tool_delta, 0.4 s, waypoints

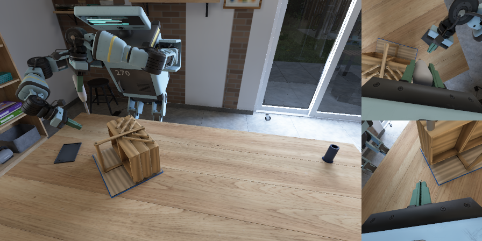R -517 559 811, 63 73 27, 39 0 -92, 2. L -449 342 797, -20 97 -14, -60 -1 80, 33. Base. Camera 1468, 0 54 84, 100 0 0

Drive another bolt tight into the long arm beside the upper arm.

R525508505479533517502 L500500499500500500467 B500500500
